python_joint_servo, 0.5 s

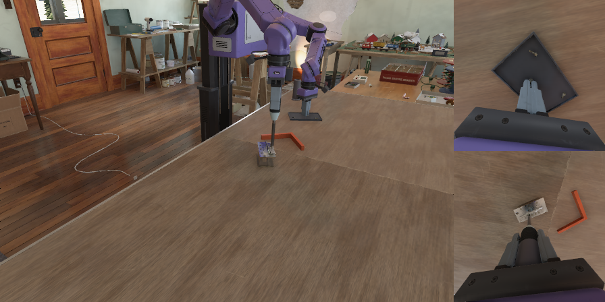R joints 137 34 -15 71 4 -68 -29, 517 -556 214, 0 0 -100, -36 93 0, 34. L joints 76 7 73 81 54 83 35, 443 -46 16, 0 0 -100, -34 -94 0, 2. Torso joints 768. Base. Camera 920 -1443 524, -50 74 -45, 83 55 0
right.servo_j([2.386, 0.589, -0.264, 1.243, 0.072, -1.185, -0.507])
right.gripper.move(0.034)
left.servo_j([1.325, 0.128, 1.276, 1.421, 0.946, 1.441, 0.605])
left.gripper.move(0.002)
torso.move(0.768)
base.move(0.000, 0.000, 0.000)

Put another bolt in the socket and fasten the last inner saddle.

right.servo_j([2.382, 0.591, -0.264, 1.247, 0.068, -1.175, -0.512])
right.gripper.move(0.001)
left.servo_j([1.323, 0.129, 1.275, 1.420, 0.946, 1.440, 0.604])
left.gripper.move(0.000)
